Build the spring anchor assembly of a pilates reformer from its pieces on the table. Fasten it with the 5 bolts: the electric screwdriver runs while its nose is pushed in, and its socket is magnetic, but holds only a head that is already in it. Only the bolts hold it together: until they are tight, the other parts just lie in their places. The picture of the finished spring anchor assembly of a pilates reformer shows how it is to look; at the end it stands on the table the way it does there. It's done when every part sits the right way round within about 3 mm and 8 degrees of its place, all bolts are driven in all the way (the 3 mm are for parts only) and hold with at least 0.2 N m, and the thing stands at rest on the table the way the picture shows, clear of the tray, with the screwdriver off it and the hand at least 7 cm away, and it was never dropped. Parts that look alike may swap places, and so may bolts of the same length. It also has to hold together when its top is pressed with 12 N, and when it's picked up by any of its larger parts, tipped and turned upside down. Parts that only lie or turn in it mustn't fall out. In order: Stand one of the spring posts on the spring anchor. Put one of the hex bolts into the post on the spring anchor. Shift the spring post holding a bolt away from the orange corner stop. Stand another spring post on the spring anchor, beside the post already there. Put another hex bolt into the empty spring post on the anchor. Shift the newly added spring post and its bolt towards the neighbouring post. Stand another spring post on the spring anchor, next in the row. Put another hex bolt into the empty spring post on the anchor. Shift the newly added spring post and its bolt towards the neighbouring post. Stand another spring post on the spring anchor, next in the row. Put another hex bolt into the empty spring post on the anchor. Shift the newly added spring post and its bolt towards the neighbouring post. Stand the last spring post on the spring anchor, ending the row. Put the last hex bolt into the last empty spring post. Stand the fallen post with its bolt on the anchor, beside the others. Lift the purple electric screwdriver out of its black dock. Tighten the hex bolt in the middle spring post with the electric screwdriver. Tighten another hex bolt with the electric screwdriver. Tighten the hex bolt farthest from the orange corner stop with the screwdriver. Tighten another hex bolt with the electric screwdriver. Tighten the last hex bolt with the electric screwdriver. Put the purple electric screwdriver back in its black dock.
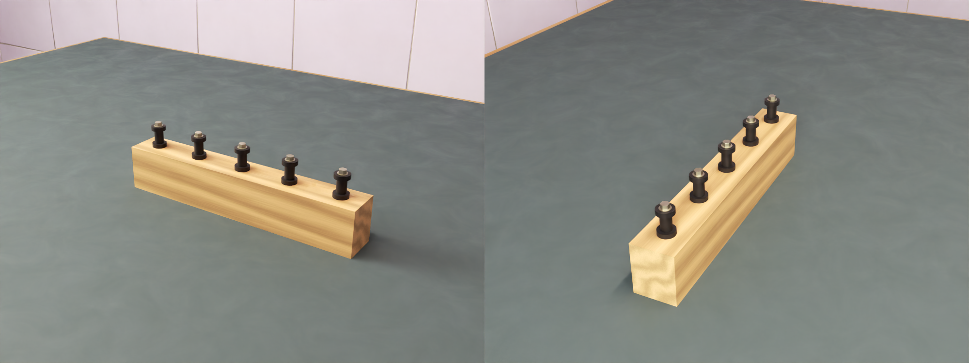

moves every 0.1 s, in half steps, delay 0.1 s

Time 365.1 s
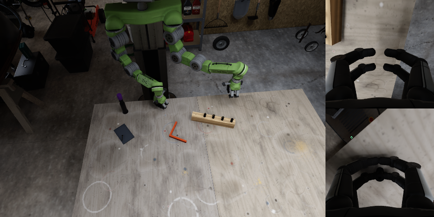C554 R476819482508599511584499446000t518492631i518505631m482511630r482489631e423765535 L607787479502600501495499600016t518516631i518484631m482484631r482516631e549746523

R508490480541532466500
R508490482542534460500
R506490482540536458500e481506470
R504492483537534457500
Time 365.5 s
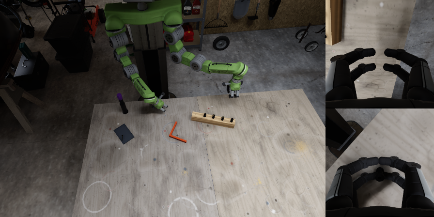C554 R478817479537587534569499428000t518492631i518505631m482511630r482489631e422762527 L607787479502600501495499600016t518516631i518484631m482484631r482516631e549746523

R503492485528528463500
R502496489520522471500
R503502495512514481500
R502508500506508488500
